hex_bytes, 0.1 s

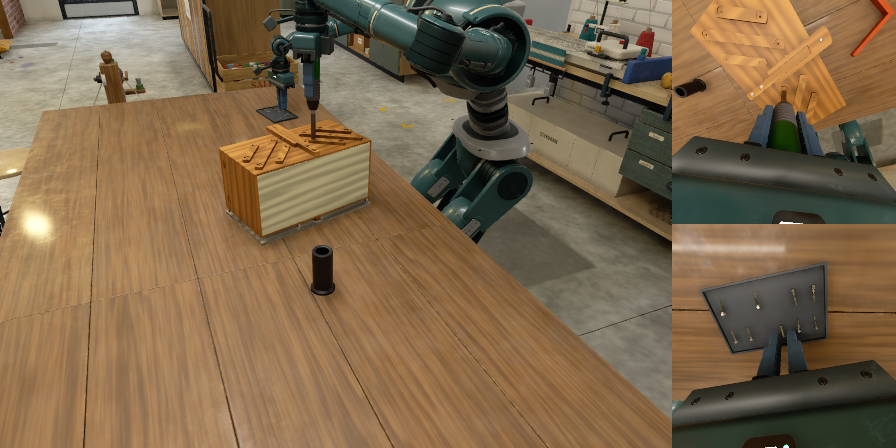R -192 587 1742, 0 100 0, -58 0 82, 11. L -51 321 1061, -1 100 -1, 24 1 97, 31. Base. Camera 1373, 0 53 85, 100 0 0

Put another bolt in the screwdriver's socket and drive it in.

800800800800800800E6F800800800800800800FC8800800800
